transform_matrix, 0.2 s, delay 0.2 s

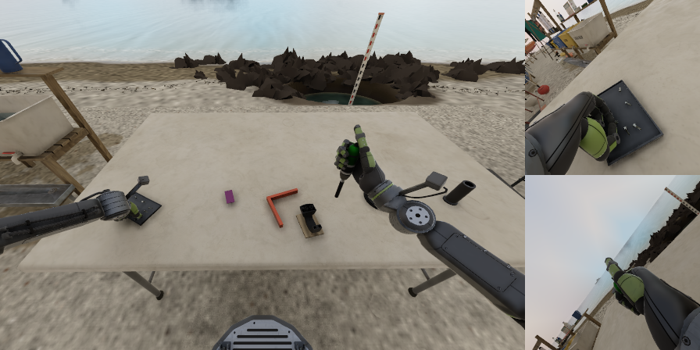R 476 -171 301, 33 93 15, 93 -34 12, 0, tips 66 95 80, 22 45 82, 5 38 74, -11 36 71, -29 47 76. L 484 465 -4, 15 -8 -99, -49 -87 0, 0, tips 18 -40 104, 20 -54 106, 7 -44 66, -9 -40 59, -21 -39 54. Base. Head 0 45. Camera 103 0 590, 71 0 -71, 0 -100 0
right matrix: -0.166 0.931 0.326 0.476 -0.096 -0.344 0.934 -0.171 0.981 0.124 0.146 0.301; gripper: 0.000; thumb: 0.066 0.095 0.080; index: 0.022 0.045 0.082; middle: 0.005 0.038 0.074; ring: -0.011 0.036 0.071; little: -0.029 0.047 0.076
left matrix: 0.861 -0.486 0.151 0.484 -0.479 -0.874 -0.081 0.465 0.172 -0.003 -0.985 -0.004; gripper: 0.000; thumb: 0.018 -0.040 0.104; index: 0.020 -0.054 0.106; middle: 0.007 -0.044 0.066; ring: -0.009 -0.040 0.059; little: -0.021 -0.039 0.054
base: 0.000 0.000 0.000
head: 0.001 0.786

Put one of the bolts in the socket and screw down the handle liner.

right matrix: -0.165 0.931 0.325 0.476 -0.091 -0.343 0.935 -0.171 0.982 0.125 0.142 0.301; thumb: 0.064 0.096 0.080; index: 0.022 0.045 0.080; middle: 0.005 0.038 0.072; ring: -0.011 0.036 0.069; little: -0.029 0.048 0.076
left matrix: 0.861 -0.486 0.151 0.484 -0.479 -0.874 -0.082 0.465 0.172 -0.002 -0.985 -0.002; thumb: 0.018 -0.044 0.103; index: 0.020 -0.049 0.105; middle: 0.007 -0.045 0.063; ring: -0.010 -0.041 0.057; little: -0.021 -0.041 0.051
